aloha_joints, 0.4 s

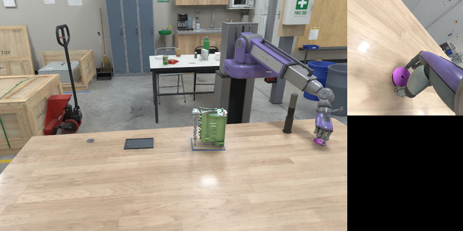R joints -22 71 123 -37 -51 57, 683 165 24, -4 -12 -99, 95 -33 0, 31, tips 16 10 122, 14 80 123, 7 32 70, -8 28 64, -17 31 57. Torso joints 679. Base. Camera 1661 -678 659, -90 9 -42, 11 99 -1
[-0.377, 1.244, 0.123, -0.643, -0.898, 0.990, 0.33, 0.016, 0.010, 0.122, 0.014, 0.080, 0.123, 0.007, 0.032, 0.070, -0.008, 0.028, 0.064, -0.017, 0.031, 0.057, 0.679, 0.000, 0.000, 0.000]

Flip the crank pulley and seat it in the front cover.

[-0.440, 1.256, 0.153, -0.781, -1.097, 0.956, 0.17, 0.015, 0.019, 0.121, 0.016, 0.069, 0.123, 0.007, 0.033, 0.071, -0.008, 0.029, 0.063, -0.017, 0.031, 0.057, 0.679, 0.000, 0.000, 0.000]
